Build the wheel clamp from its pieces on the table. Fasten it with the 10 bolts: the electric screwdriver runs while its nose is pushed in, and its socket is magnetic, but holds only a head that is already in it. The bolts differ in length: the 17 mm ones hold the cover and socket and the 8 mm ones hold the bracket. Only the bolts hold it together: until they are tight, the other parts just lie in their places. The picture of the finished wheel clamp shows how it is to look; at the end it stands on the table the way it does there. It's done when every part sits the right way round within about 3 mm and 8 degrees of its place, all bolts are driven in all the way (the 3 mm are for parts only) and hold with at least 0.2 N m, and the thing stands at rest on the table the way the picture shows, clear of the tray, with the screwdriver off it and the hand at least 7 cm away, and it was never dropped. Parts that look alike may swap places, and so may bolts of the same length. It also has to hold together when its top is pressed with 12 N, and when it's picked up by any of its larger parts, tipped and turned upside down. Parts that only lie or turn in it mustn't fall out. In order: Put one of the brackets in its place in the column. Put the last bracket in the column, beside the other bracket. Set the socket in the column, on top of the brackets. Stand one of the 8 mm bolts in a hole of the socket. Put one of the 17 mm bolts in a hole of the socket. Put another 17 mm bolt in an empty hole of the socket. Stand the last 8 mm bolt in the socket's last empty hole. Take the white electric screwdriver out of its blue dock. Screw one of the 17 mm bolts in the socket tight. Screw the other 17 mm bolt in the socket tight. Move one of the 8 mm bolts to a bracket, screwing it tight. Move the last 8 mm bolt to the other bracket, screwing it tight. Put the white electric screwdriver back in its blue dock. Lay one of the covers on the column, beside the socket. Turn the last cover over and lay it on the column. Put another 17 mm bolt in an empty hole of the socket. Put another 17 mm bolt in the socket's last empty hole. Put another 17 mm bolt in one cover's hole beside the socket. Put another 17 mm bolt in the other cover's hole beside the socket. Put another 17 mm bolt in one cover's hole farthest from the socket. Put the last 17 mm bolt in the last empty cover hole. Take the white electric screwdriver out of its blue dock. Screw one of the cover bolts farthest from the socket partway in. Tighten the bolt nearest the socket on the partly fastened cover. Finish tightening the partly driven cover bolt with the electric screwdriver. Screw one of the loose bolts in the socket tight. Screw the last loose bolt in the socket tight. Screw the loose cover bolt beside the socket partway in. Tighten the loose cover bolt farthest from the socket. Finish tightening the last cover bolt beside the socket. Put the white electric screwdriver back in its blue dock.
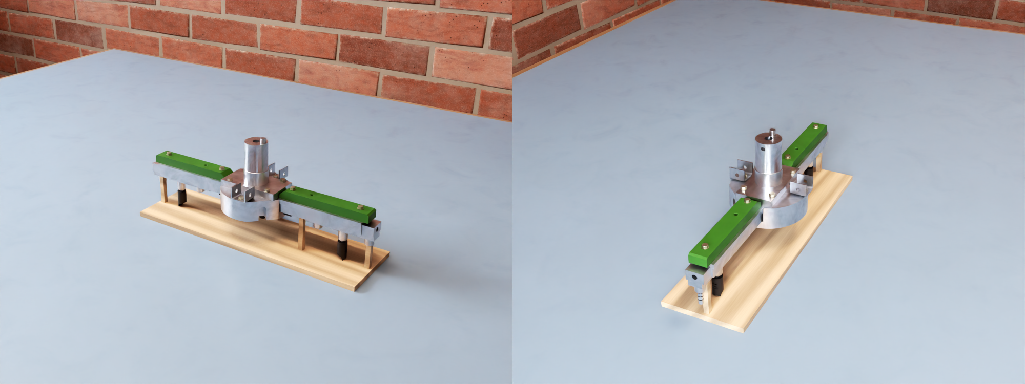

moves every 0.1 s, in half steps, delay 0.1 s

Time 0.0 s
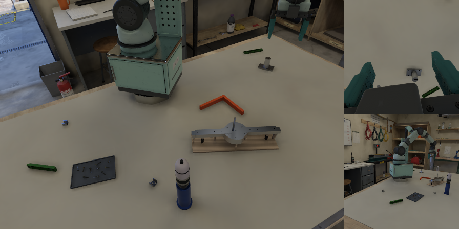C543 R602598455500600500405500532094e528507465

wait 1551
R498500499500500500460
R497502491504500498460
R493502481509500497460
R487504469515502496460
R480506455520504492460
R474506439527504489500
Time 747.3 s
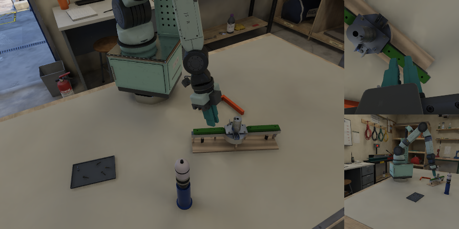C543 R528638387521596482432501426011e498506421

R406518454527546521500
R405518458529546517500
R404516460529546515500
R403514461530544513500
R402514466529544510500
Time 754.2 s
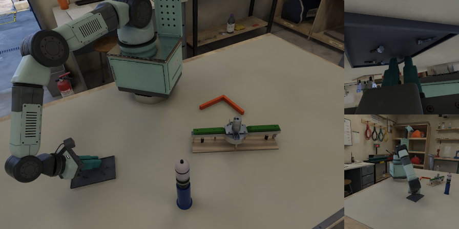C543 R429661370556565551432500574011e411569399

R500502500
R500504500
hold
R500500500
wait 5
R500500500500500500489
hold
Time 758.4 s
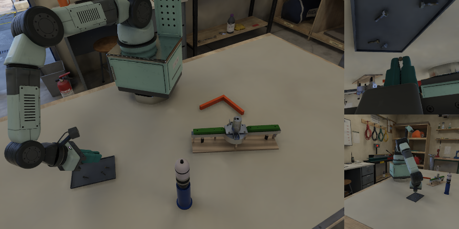C543 R432652369548575545432500573006e413551400

R547432488464496539500
R554428488463496540500
R560432490467496535500
R567436490469496532500
R572448490475494527500
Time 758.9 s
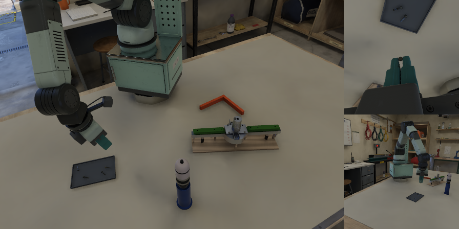C543 R446633366517597517429500571006e434514408

R579458490479494520500
R588470494487494513500
R592484499493494507500
R597494503497494505500
R602496506499494502500
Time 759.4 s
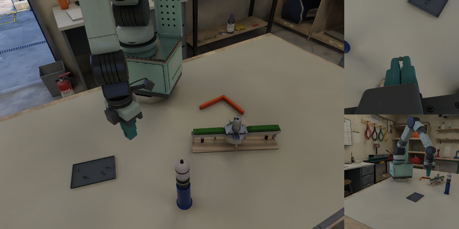C543 R469623365501600500426500567006e458501415

R601498508500492500500e545504497
R600500509499492497500
R600500516499494497500
R601498522500494500500
R597498524500494500500
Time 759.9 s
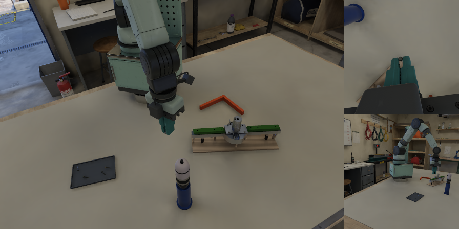C543 R497623368501600499421501562006e472502415

R598500527500494500500
R597500531500492500500
R596500533499492502500
R593502534493494503500
R590504539488494507500
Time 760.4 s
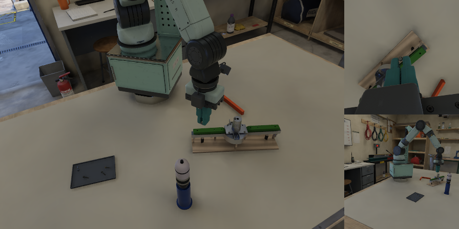C543 R523623376500600499418500557006e488503418

R583502541481494511500
R578500542473494518500
R573498542467494521500
R570498540462496525500
R560506536463496523500
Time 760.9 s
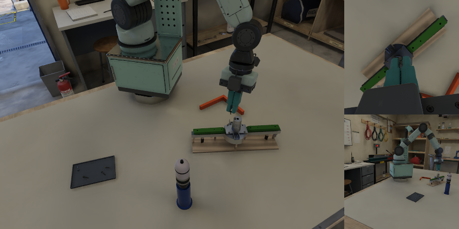C543 R546623388488597478414501552006e512505434

R550516529468496519500e579540572
R536530522474498514500
R522542514483498510500
R510550507491498506500
R503554502
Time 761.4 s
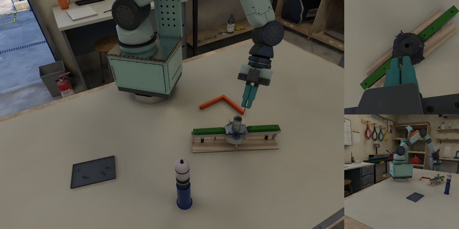C543 R558629395474584453413500550006e532516452

R500550500
R502542501
R502532501
R500526500
R500518500
